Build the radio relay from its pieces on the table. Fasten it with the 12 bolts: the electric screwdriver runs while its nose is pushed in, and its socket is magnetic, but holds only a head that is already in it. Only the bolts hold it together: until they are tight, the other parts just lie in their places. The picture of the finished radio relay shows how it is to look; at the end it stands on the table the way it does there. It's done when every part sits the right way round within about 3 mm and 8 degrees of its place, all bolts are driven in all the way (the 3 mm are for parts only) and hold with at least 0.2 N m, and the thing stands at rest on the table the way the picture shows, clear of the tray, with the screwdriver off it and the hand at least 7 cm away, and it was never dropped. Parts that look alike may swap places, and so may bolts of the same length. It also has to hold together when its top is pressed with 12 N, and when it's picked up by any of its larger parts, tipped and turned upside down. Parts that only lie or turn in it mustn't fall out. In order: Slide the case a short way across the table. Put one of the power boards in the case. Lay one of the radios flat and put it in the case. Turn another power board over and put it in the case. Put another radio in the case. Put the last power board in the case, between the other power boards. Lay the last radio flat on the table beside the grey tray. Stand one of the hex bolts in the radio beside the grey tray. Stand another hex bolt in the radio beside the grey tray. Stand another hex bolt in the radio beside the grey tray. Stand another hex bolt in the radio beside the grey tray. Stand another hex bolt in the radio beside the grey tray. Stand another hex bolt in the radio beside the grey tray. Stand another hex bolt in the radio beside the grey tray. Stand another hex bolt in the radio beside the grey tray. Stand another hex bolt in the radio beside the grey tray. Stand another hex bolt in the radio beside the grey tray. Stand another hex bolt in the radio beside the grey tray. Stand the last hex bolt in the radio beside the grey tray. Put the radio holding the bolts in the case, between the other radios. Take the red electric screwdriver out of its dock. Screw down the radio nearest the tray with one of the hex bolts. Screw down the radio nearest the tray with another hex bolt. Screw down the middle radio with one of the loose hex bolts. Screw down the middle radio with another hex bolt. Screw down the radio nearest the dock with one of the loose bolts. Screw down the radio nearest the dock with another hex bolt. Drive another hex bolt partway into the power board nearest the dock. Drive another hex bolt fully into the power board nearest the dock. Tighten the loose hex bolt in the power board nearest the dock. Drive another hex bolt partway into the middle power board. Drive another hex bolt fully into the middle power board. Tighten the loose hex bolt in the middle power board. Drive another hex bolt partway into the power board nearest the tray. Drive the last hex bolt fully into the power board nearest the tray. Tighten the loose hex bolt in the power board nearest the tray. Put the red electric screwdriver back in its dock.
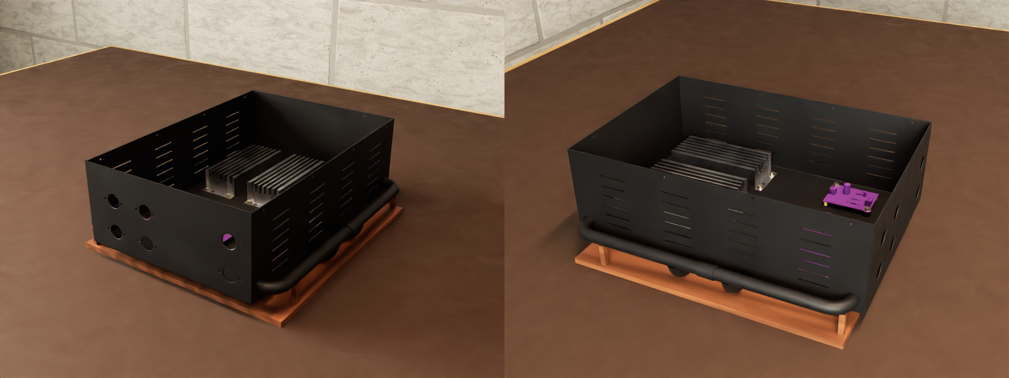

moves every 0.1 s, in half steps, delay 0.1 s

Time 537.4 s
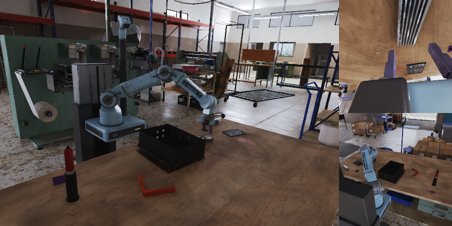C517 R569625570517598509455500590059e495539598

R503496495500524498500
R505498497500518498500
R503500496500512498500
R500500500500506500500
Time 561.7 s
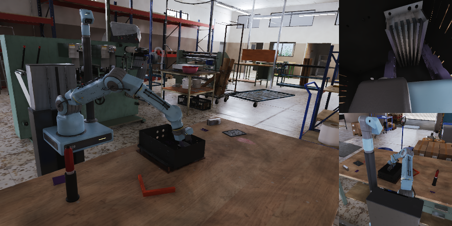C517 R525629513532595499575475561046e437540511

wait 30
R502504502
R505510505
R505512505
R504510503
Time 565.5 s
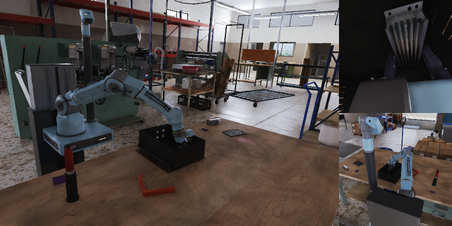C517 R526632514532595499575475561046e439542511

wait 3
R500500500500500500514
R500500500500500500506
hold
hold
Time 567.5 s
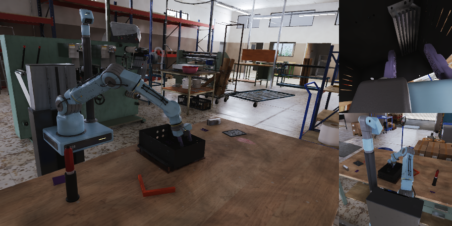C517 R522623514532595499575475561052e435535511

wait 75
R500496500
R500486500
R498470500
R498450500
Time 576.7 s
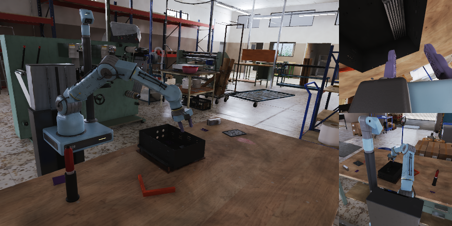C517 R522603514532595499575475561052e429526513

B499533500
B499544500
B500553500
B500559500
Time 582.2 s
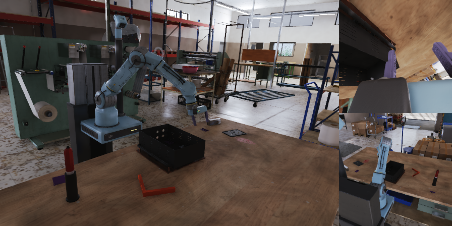C517 R540604543526596488594477524067e459513556

R433500460501536504500
R433502460503536505500
R431504460504536503500
R431506460502536502500
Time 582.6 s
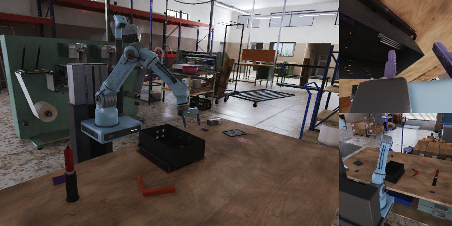C517 R525605534520597484598479497067e452507557

R434506460502534502500
R434506460504534503500
R433504460504536503500
R432502462502536502500
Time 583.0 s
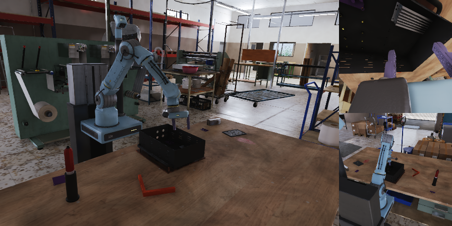C517 R510606526514597481594481470067e446503557

R432502462502536502500
R430500464504536501500
R432502462504534501500
R432502462504536501500
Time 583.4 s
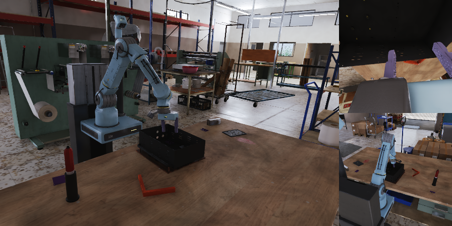C517 R495606517508598480582483445067e440501557

R436504463504536501500
R434504462504536501500
R433504460504534501500
R431504458502534500500
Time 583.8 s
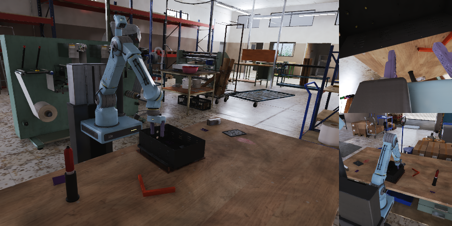C517 R481607509502598482564485425067e435499555

R431504458502536500500
R435504458504536501500
R436504461504536499500
R434504462502536498500
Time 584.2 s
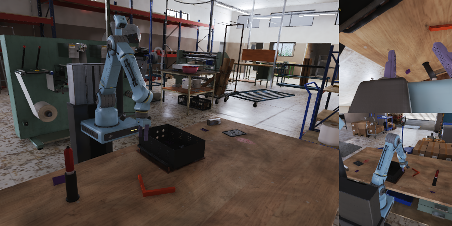C517 R466608500498599484541487410067e430499551

R432504464502536498500
R430506462502536498500
R434506462502534498500
R436504463502534498500
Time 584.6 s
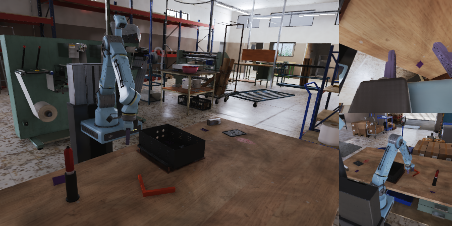C517 R451609491495599487515488402067e425500547

R434502460502536498500
R431502460502536498500
R430504462502536498500
R432504462502536498500
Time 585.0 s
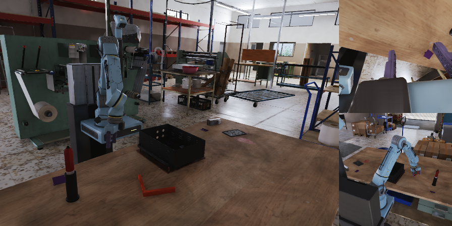C517 R436610483494599491488490401067e420501542

R432502462503536496500
R433500460501536496500
R434500462500536498500
R436504461500536498500
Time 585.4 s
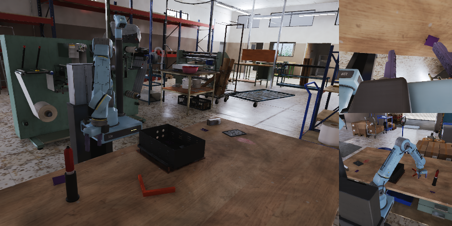C517 R421610474494600494461492408067e414503537

R434506460501536496500
R433506460501536496500
R434506460501536496500
R438508461500536498500
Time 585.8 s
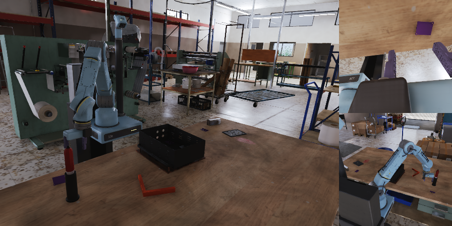C517 R407611466495600496437494422067e408507531

R440528465500534498500
R451550472500528498500
R467568481500518498500
R488574489
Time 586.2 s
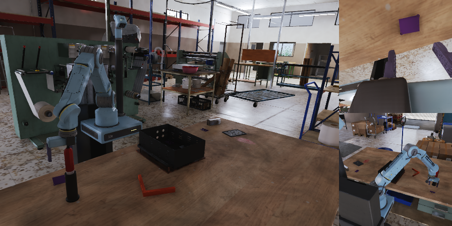C517 R395619459496600498421496439067e403514523

R498556498
R502534502
R502514502
hold
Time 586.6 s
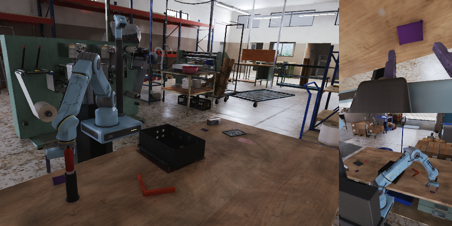C517 R394630458497600498420496440067e402521518

R500500500
hold
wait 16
R500500500500500500494
R500500500496500497500
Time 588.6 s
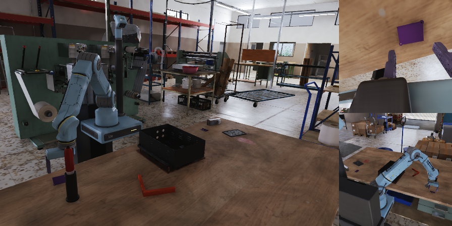C517 R394630458496600498420496440067e402522517

R500502500493500496500
R498504500487500491500
R498506500480500486500
R496506499475498481500
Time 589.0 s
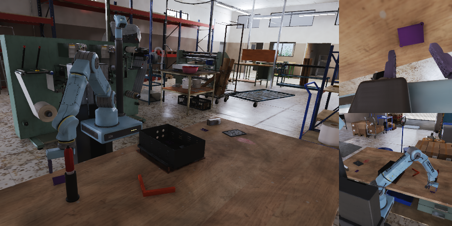C517 R394631458501600490420495440061e399520518

R498506498472498478500
R496508497470498478500
R496506499470498478500
R496508499472498478500
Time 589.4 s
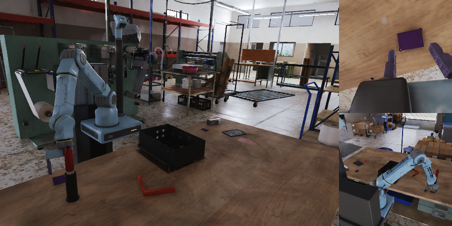C517 R394632458517594470420495440061e383519521

R496510499474500478500
R498518500483500484500
R498528500491500492500
R500528498
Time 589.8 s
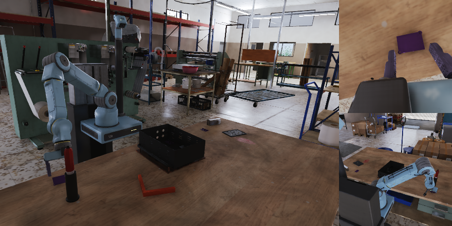C517 R393635458528585456420496440061e360525524

R498520500
hold
R500504500500500500492
hold
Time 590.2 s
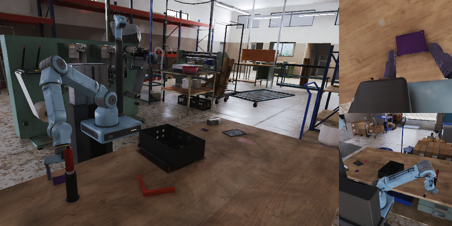C517 R393639458529585456420496440061e357529523

hold
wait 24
R500492500
R500482498
R498466498
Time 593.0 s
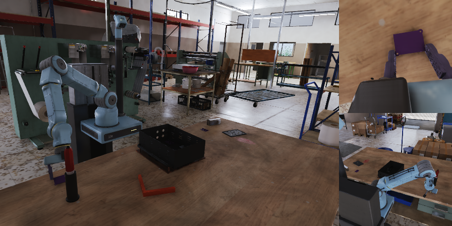C517 R393639458529585456420496440054e357529523

R496452499
R497454504505496503500
R497468505512494511500
R497486505519492516500
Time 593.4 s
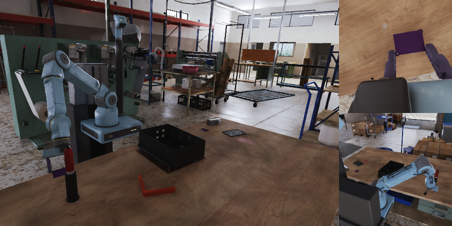C517 R392630458528586457421496439054e360522527

R496496509525490519500
R494502509526488522500
R494502509526488524500
R494502509526490524500
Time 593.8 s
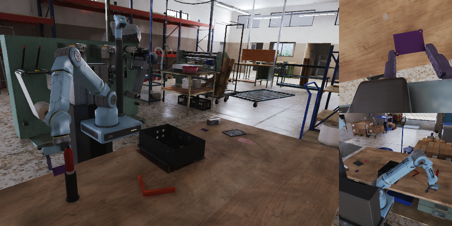C517 R392628460519595474426496433054e377517524

R492502509526490524500
R492502509525488525500
R492502509524488525500
R490500508523488527500
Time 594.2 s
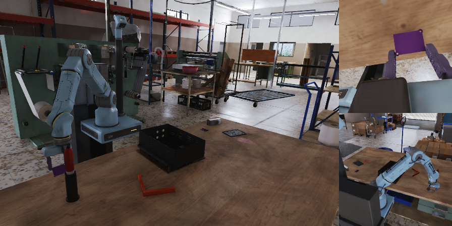C517 R390628461503600494432497427054e392518521

R490500508521488527500
R493502507521488527500
R491502506521488527500
R491500506521488529500
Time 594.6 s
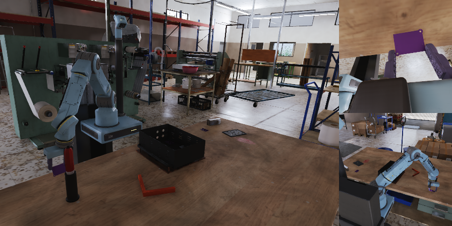C517 R388628463483598509439497420054e403522517

R490498508521488529500
R490498508521488529500
R491498506519488528500
R493498507516488530500
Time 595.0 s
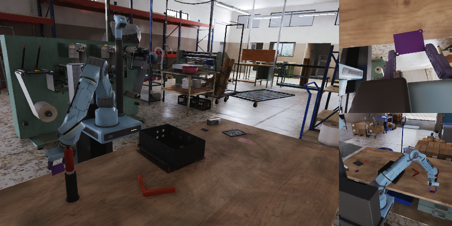C517 R386628465461590522447498415054e413528514

R491496504516488530500
R491496504516488530500
R491496506516488532500
R493496505516486532500
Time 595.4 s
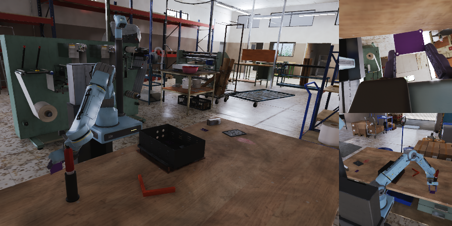C517 R383627466441576528456498410054e423534512

R491496504514486531500
R491496504514488531500
R493496505514488531500
R493496503512488533500
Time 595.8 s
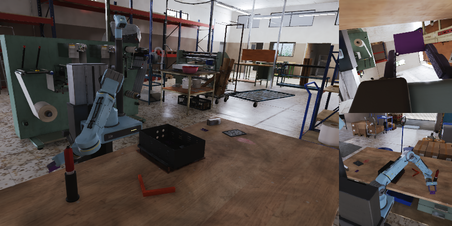C517 R382626467422556528465499406054e432542512

R491494502510488533500
R493504503509488528500
R498520502506492520500
R498528500504496513500
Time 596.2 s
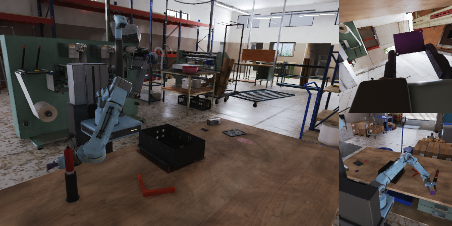C517 R380625467409535524474499404054e441551512

R498530500
R500526500
R502520498
R511516498
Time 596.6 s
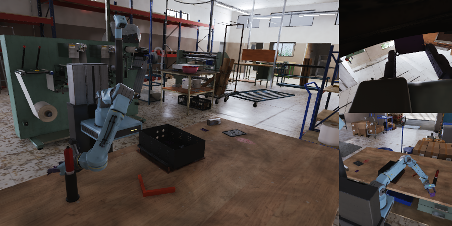C517 R380631467407529523475499403054e443559511

R521512496
R528510493501500496500
R528508491499500494500
R524508493498500491500
